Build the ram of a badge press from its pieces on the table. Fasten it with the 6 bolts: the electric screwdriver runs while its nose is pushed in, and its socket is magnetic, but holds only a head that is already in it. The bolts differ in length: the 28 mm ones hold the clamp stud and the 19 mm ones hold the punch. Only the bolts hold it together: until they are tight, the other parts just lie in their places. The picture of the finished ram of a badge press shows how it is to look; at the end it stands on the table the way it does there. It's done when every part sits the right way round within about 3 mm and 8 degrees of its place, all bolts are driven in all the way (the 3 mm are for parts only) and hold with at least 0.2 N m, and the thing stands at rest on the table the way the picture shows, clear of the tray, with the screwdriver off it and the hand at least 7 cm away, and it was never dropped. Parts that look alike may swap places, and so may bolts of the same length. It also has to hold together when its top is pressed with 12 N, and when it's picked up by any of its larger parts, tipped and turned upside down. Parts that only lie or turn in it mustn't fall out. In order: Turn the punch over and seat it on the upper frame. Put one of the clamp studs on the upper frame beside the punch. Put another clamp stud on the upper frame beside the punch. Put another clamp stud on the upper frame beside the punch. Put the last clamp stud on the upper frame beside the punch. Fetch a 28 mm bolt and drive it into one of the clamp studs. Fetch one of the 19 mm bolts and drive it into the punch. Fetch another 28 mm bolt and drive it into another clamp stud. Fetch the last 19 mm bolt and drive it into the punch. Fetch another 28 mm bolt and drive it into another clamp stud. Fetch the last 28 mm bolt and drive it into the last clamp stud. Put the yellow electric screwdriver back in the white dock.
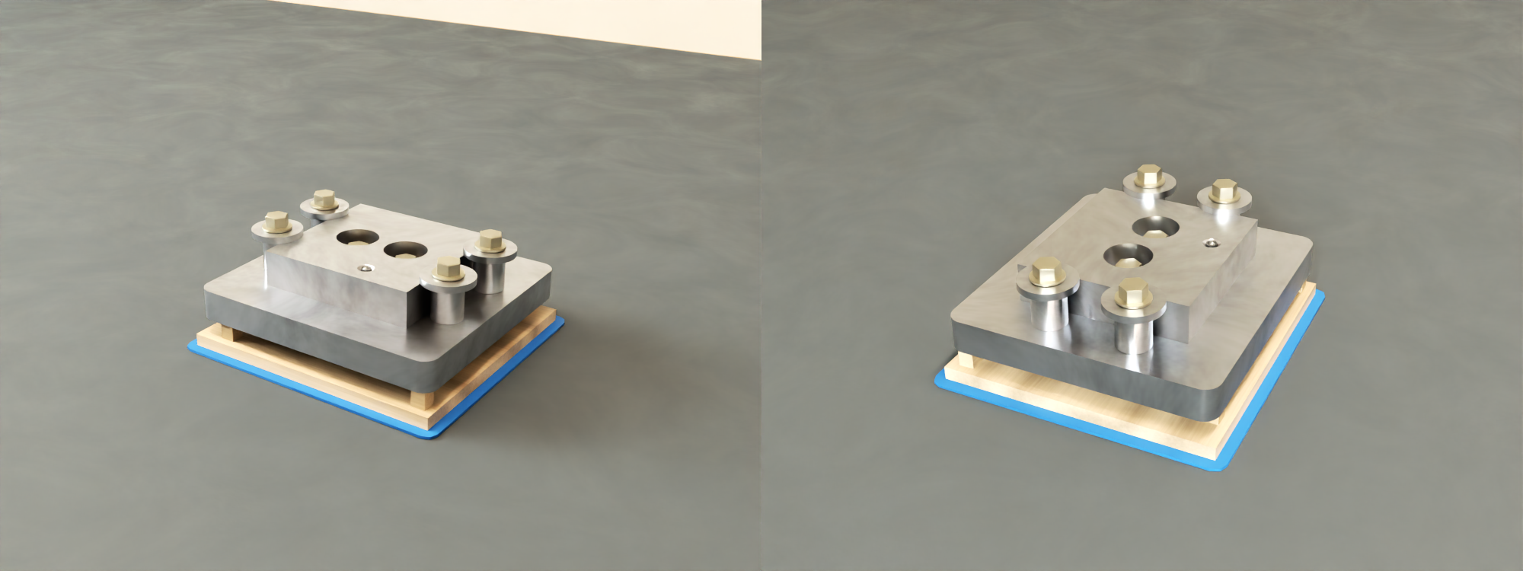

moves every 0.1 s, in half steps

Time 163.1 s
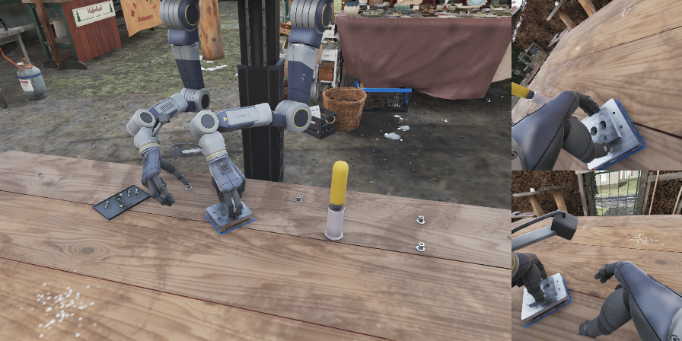C532 R439647459564574482473499404083t515498624i524595626m507596626r490540566l479539560e441620565 L475655448504600502447500585051t513487624i524423626m506419625r490457556l478458550e526615510

L500498500496494504500
L500498500496500504500t506463490
L500498500498508502500m499512497
L500498500500510500500t507463490
L500498500500508500500i498521495
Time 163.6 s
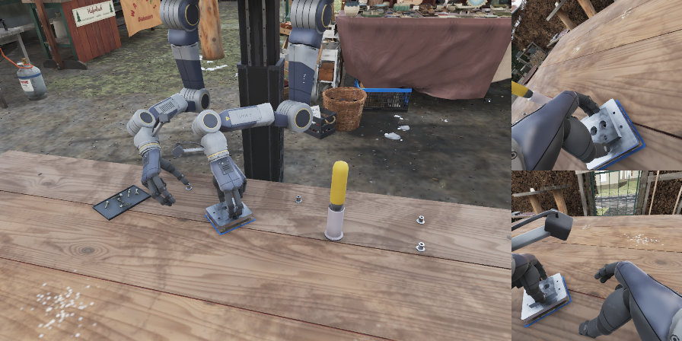C532 R439647459564574482473499404083t515498624i524595626m507596626r490540566l479539560e441620565 L475655448501600500448501586051t514486624i524422626m506419625r490457556l478458550e528616512

L500498500500506500500
hold
L500498504500498500500m500511497
L501496506498496502500
hold
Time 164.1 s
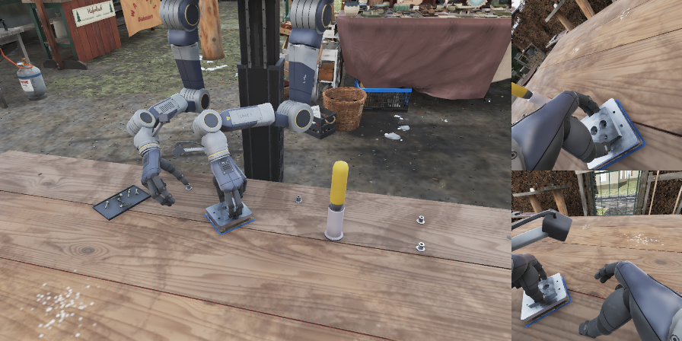C532 R439647459564574482473500404083t515498624i524595626m507596626r490540566l479539560e441620565 L475655448501600500449501586051t515486624i523422626m506418625r490457556l478458550e528616512

L500496504500498500500m500512497
hold
hold
Lt504464490
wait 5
L500496502
Lt503468492i499520496m499511498
Lt503472494i499518497m499509498
L500498502t502483498i499511499m500505499
L500494502t500497500i499502500m500501500
